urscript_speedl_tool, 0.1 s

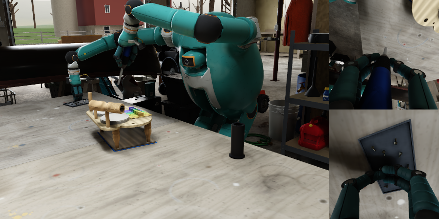R -492 370 1582, -1 100 1, 55 1 -83, 0, tips 0 -6 129, 12 4 130, -12 4 130. L -174 131 1235, -28 87 40, -65 13 -75, 17, tips 0 18 145, 12 -17 146, -12 -16 147. Base. Camera 383, -1 26 96, 100 3 0

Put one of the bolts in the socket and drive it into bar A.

speedl(in_tool([-0.001, 0.004, -0.047, 0.00, 0.00, 0.00]), a=5) # right
rq_move(255) # right
set_thumb([0.000, 0.000, 0.000]) # right
set_index([0.000, 0.000, 0.000]) # right
set_middle([0.000, 0.000, 0.000]) # right
speedl(in_tool([0.000, 0.000, 0.000, 0.00, 0.00, 0.00]), a=5) # left
rq_move(250) # left
set_thumb([0.000, 0.000, 0.000]) # left
set_index([0.000, 0.000, 0.000]) # left
set_middle([0.000, 0.000, 0.000]) # left
set_base([0.000, 0.000, 0.00])
